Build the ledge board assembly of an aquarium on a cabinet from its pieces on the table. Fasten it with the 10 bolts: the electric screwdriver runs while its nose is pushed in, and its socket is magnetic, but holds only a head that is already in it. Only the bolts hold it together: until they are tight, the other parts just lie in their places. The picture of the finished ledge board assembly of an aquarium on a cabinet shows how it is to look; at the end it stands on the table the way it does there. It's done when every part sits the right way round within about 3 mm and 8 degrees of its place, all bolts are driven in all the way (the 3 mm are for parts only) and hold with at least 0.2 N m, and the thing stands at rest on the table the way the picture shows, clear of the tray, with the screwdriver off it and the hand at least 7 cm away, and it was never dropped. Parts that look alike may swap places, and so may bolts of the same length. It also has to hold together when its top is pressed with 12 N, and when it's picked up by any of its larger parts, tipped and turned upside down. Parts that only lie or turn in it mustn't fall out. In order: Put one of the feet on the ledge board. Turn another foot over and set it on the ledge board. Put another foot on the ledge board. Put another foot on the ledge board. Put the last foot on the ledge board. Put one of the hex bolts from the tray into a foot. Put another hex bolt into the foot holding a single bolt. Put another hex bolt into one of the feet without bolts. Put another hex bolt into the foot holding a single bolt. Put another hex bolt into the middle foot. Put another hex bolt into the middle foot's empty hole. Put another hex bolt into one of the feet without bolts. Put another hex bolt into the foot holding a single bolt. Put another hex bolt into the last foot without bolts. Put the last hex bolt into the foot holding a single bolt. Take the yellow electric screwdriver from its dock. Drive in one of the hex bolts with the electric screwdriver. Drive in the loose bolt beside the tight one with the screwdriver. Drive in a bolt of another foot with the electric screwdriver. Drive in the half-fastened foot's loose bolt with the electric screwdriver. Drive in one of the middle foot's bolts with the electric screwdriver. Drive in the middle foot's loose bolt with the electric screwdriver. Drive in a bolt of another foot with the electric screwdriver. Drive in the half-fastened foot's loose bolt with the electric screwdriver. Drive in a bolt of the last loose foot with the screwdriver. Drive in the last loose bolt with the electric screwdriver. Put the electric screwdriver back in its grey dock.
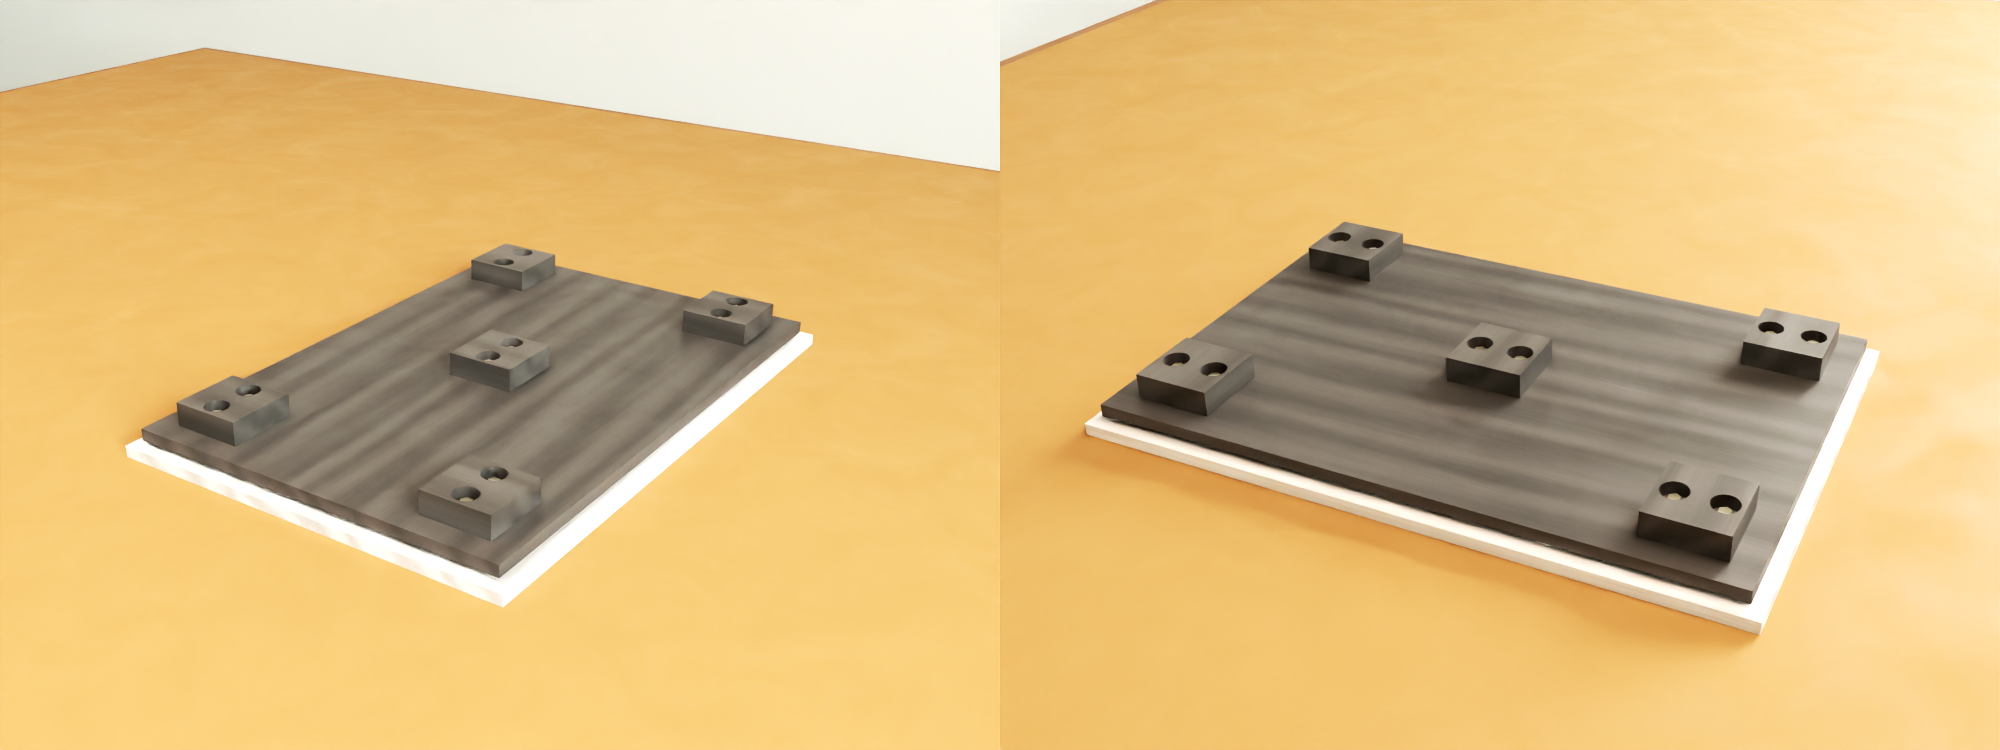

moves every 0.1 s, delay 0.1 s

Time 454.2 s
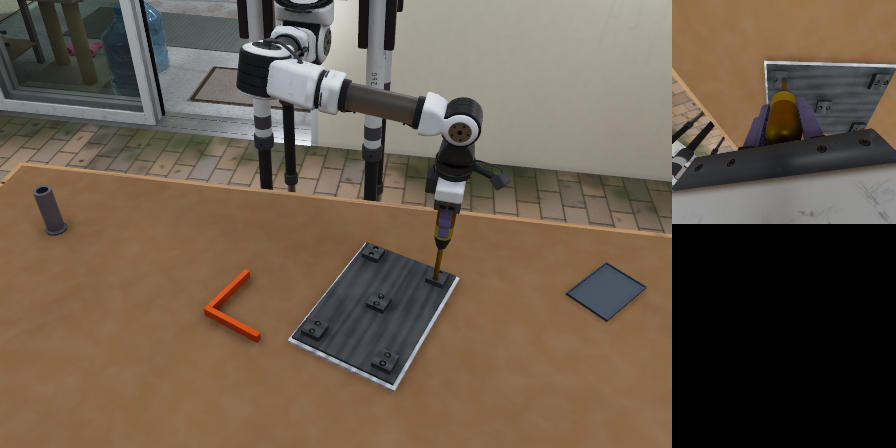C540 R553683466500600500475500403035e468617495

R500505499
hold
hold
hold
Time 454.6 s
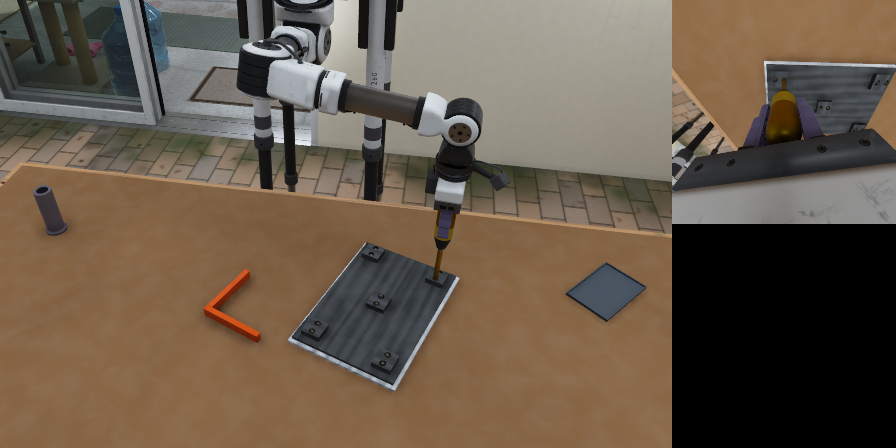C540 R553683466500600500475500403035e468617495

hold
R500505500
hold
hold
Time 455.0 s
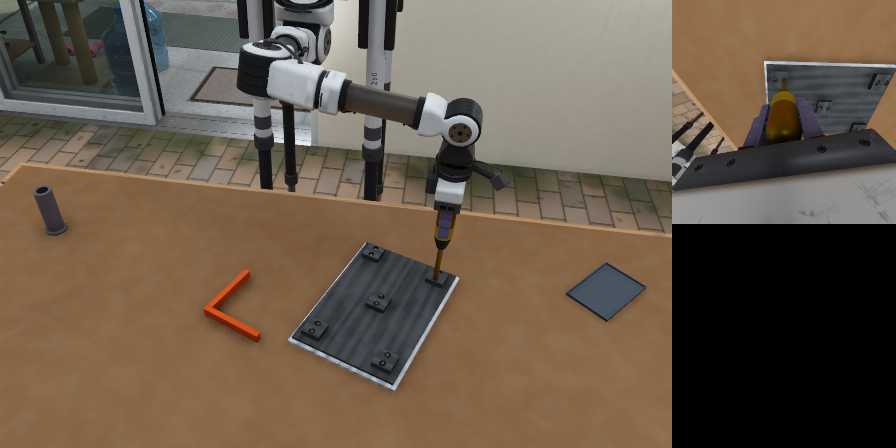C540 R553683466500600500475500403035e468617495

R500505499
hold
hold
R500505499
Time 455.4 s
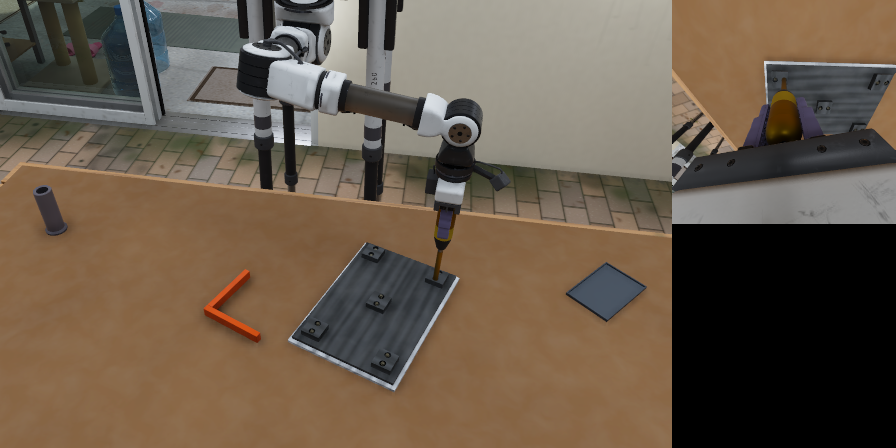C540 R553684466500600500475500403035e468617495

hold
hold
R500505500
hold
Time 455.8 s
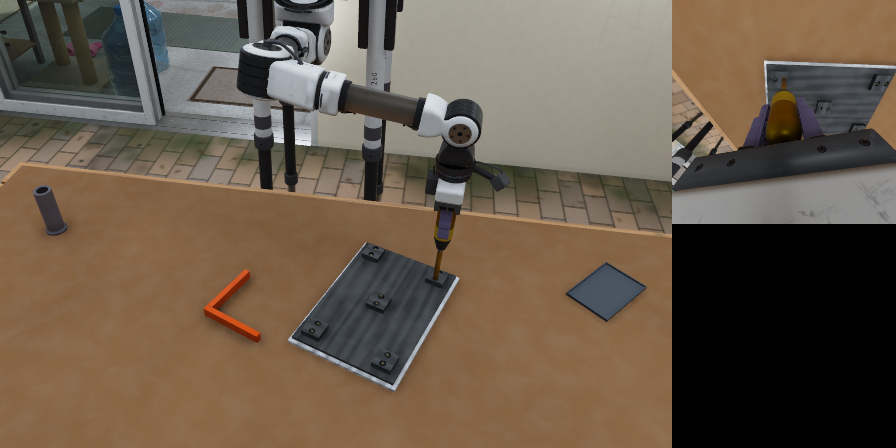C540 R553684466500600500476500403035e468617495

hold
R500505499
hold
hold
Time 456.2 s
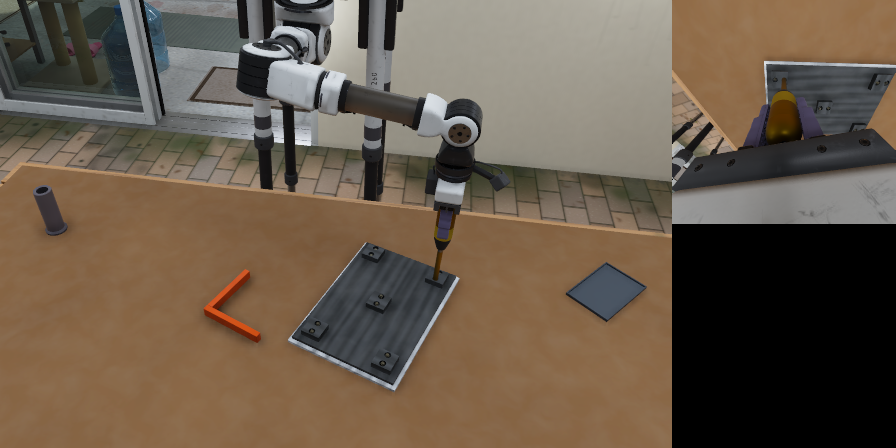C540 R553684466500600500475500403035e468617495

R500504499500499500500
R500501499500497499500
R500498500499496499500
R500495500
